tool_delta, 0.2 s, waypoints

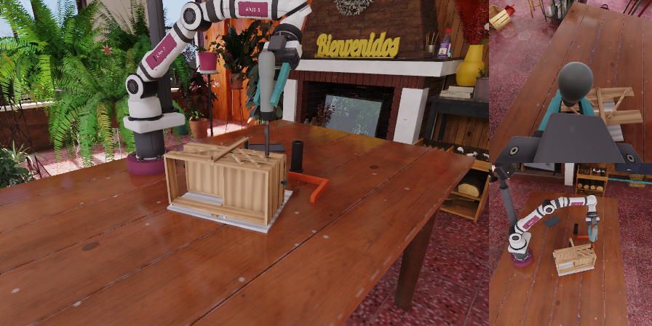R 47 99 642, -32 77 -55, -86 2 52, 29. Camera 395, 0 36 93, 100 1 0

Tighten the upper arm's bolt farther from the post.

R498500502499501499471
